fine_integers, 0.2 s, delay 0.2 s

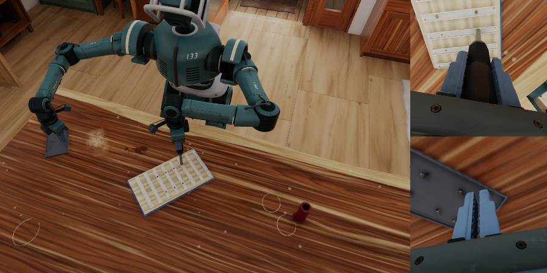R 450 -440 50, 1 4 -100, 24 97 4, 5. L 389 93 166, 0 -1 -100, -86 -50 0, 28. Base. Camera 978 407 1072, -57 -20 -80, -32 95 -1
45013,-43964,4970,3730,31134,630,508,38899,9270,16622,27202,-15636,83,2845,0,0,0

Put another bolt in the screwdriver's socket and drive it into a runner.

45496,-46412,2626,3052,31236,-52,754,38888,9332,16231,27238,-15666,44,0,2,-12,0
